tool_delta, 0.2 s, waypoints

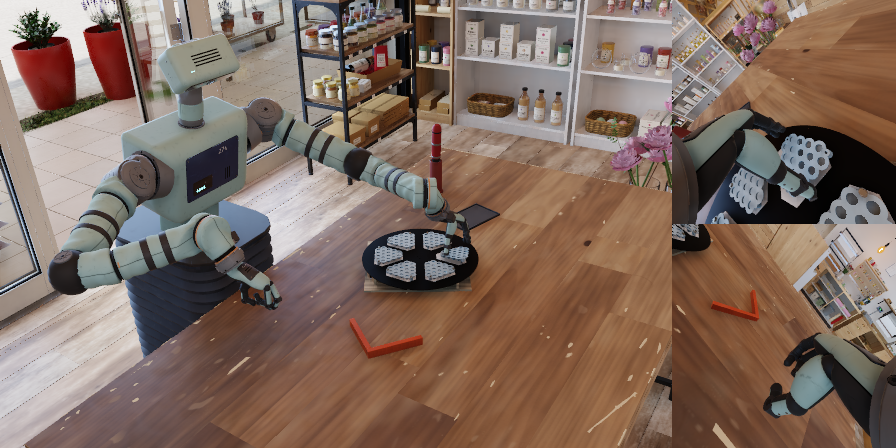R -219 860 1211, 0 100 0, 89 0 -45, 18, tips 14 18 91, 14 60 92, 5 36 62. L 256 946 1568, 6 99 -14, -71 -5 -70, 80, tips 13 7 104, 17 -85 105, 4 -87 106. Base. Camera 1007, -3 48 88, 100 7 0

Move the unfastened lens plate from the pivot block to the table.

R500500500500500500501t500500500i500500500m500500500 L499501504500501500499t500500500i500500500m500500500 B500500500
